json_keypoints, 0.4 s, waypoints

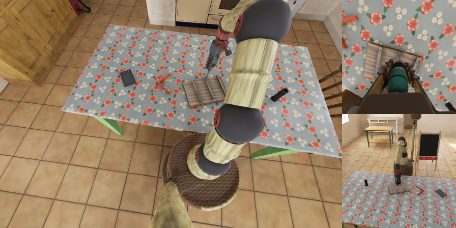R 576 -297 933, 0 2 -100, 22 -98 -2, 34. Base. Camera 34 169 1623, 38 -13 -92, -31 -95 0
{"arm": {"points": [575.9, -299.3, 1053.4, 569.7, -271.1, 933.8, 581.4, -323.4, 932.9]}, "base": [0.0, 0.0, 0.000]}

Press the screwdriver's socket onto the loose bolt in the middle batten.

{"arm": {"points": [575.3, -299.2, 1048.9, 572.5, -287.5, 929.1, 576.9, -307.0, 928.8]}, "base": [-0.1, -0.2, 0.000]}
